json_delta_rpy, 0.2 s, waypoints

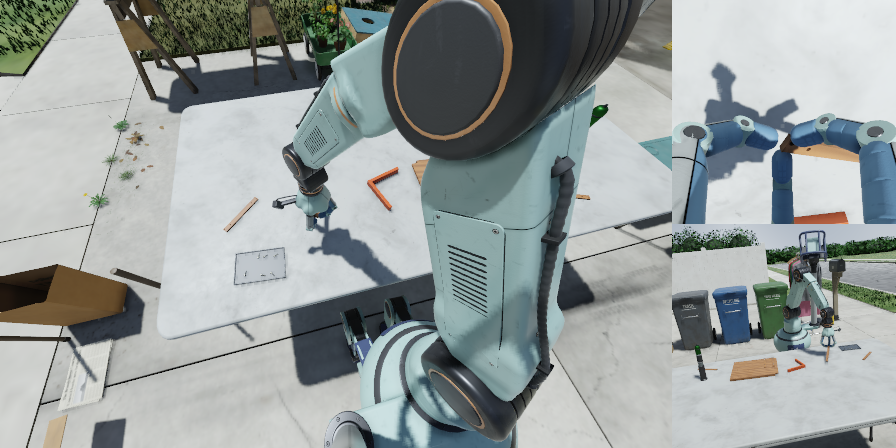R 377 173 67, 0 1 -100, 90 -43 0, 15, tips 0 -14 131, 14 7 132, -14 7 132. Base. Head -14 62. Camera 41 194 650, 46 -11 -88, -24 -97 0

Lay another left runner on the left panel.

{"arm": {"position": {"x": 0.0, "y": 0.0, "z": 38.0}, "rotation": {"roll": 0.0, "pitch": 0.2, "yaw": 0.0}, "grip": 0.00, "thumb": {"thumb_x": 0.0, "thumb_y": -0.8, "thumb_z": 0.3}, "index": {"index_x": -3.9, "index_y": -0.5, "index_z": -1.9}, "middle": {"middle_x": 4.0, "middle_y": -0.5, "middle_z": -1.9}}, "head": {"pan": -0.1, "tilt": -0.1}}
